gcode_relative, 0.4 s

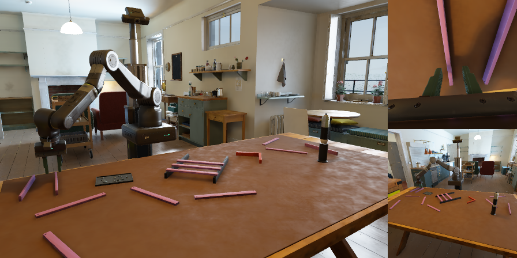R 377 -570 49, -17 0 -99, -7 -100 1, 36. Base. Camera 1589 -623 415, -84 51 -19, 52 85 -1

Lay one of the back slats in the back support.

G91 G1 X39.8 Y9.4 Z-7.8 A-0.7 B-5.8 C0.4 S36.4
